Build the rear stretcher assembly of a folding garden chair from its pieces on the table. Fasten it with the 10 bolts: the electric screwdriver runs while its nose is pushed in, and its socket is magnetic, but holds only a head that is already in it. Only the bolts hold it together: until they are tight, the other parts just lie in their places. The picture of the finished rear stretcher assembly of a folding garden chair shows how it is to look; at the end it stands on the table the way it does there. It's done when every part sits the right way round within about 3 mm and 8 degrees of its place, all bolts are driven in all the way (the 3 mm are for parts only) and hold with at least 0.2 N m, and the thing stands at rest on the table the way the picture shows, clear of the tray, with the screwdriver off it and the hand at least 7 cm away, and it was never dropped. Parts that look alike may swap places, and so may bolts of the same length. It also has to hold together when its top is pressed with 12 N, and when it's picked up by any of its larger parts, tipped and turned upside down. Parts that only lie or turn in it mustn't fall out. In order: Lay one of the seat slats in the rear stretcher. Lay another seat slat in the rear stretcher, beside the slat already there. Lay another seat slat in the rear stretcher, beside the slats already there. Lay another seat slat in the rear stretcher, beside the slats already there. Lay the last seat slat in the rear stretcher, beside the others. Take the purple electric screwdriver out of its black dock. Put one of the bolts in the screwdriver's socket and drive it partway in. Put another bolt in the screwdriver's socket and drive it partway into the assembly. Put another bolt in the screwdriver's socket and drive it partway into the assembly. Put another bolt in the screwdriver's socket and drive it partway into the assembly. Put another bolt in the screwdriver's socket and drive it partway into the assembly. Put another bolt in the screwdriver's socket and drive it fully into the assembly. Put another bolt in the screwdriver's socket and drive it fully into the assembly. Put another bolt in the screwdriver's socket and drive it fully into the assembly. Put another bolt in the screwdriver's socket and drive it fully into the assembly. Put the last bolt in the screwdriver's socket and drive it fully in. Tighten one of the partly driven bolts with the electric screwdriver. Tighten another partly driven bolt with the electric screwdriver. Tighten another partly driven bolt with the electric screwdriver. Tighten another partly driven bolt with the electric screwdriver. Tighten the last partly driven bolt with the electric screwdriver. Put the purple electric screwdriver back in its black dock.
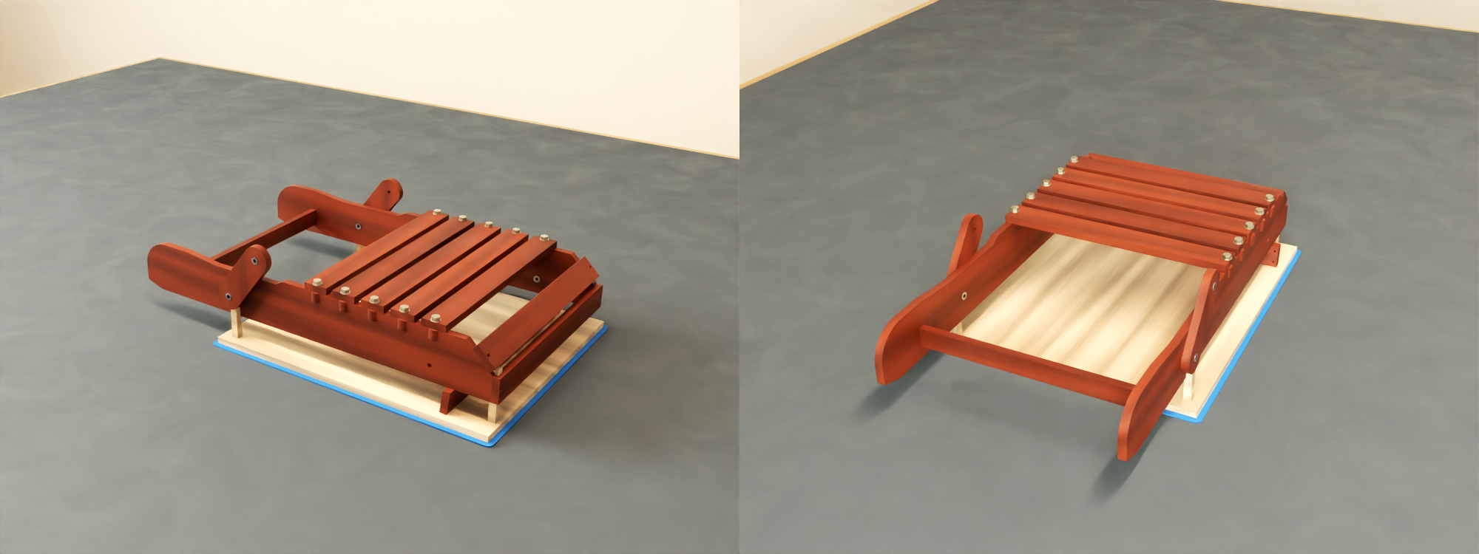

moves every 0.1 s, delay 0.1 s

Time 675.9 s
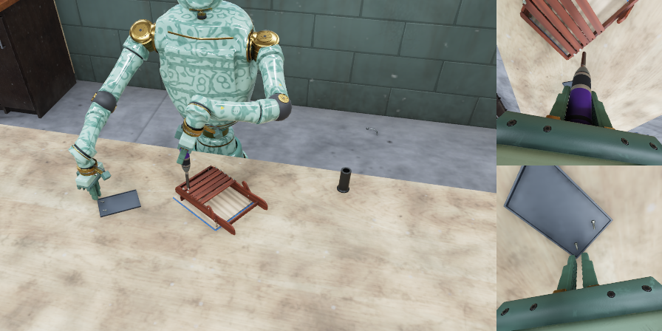C540 R359794557500600500472500404011e360737629 L443743549464593505485500401032e525710578

hold
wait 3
L501499500
hold
hold
L500498501
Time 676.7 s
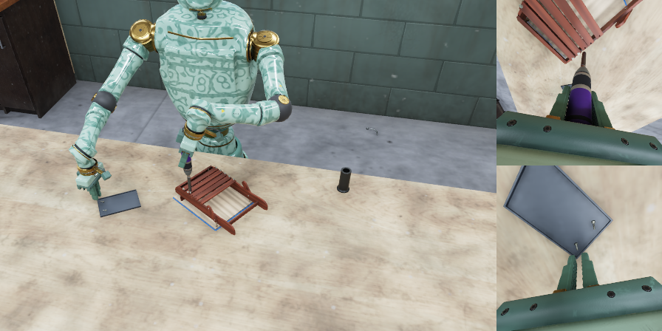C540 R359794557499600500472500404011e360737629 L443745548465593505485500401032e525711578

hold
L500498501500500499500
hold
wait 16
L502500500
L505502499
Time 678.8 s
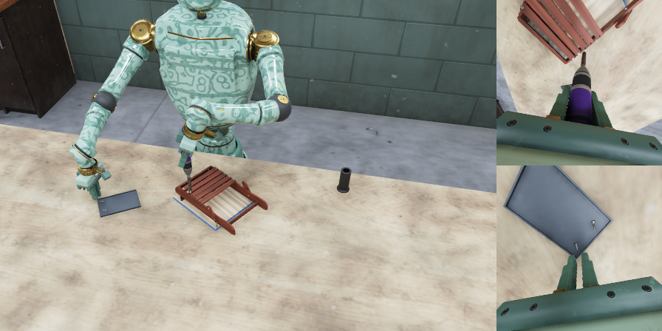C540 R359794557499600500472500404011e360737629 L443745548466594505485500401032e525711578

L506503499
L503503500
L500502501
L500502501
L501502501
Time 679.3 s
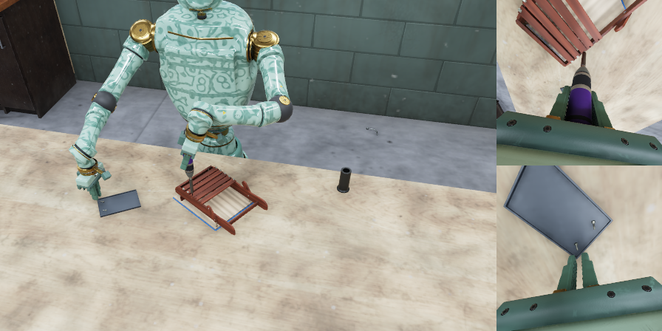C540 R359794557499600500472500404011e360737629 L445747548466594505485500401032e526712579

L501501501
L500501501
L500501500
hold
hold
hold
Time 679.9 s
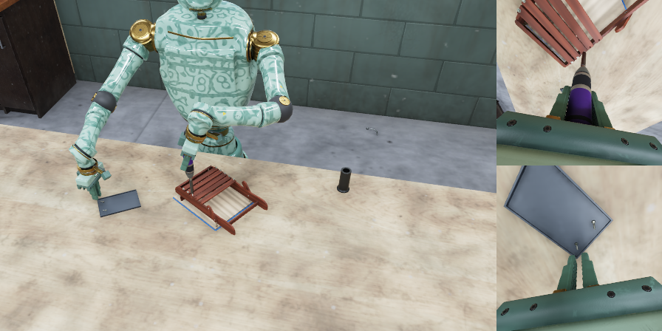C540 R359794557499600500472500404011e360737629 L445748548466594505485500401032e526713579

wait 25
L500500501
L501498501
L500497501
L499497500
L499499500
L500500501
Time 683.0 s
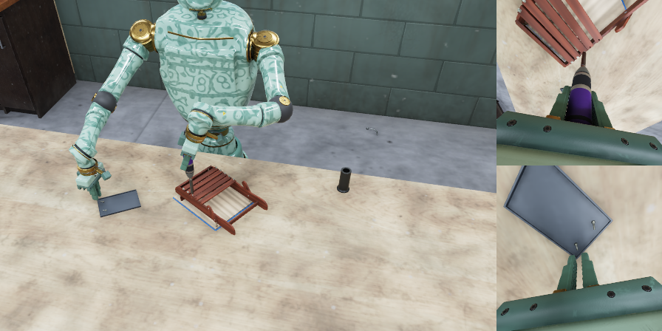C540 R359794557499600500472500404011e360737629 L445748548466594505485500401032e526712579

L500500501
L501499500
L501499500
L501499501e500505501
L500499502
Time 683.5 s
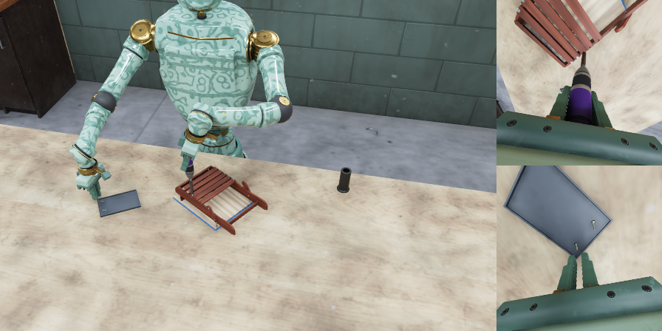C540 R359794557499600500472500404011e360737629 L445748548466594505485500401032e526713579

L498499502
hold
L499499500
hold
L500498499
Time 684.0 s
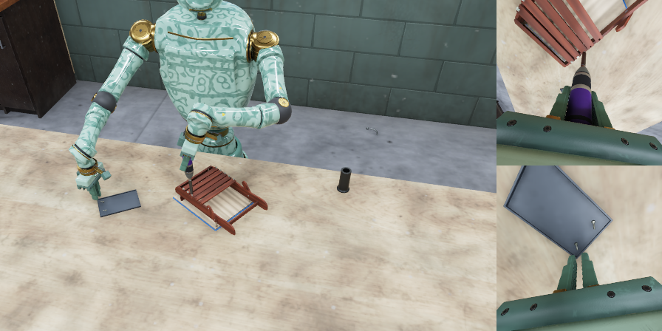C540 R359794557499600500472500404011e360737629 L444749548466594505485500401032e525714579

L501498500
L501499501
hold
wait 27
L500499501
L500500502
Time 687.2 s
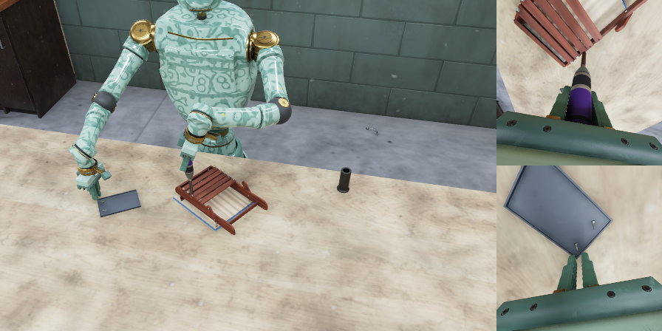C540 R359794557499600500472500404011e360737629 L444749548466594505485500401032e525714579

L500501502
L500502502
L501502501
L502502501
hold
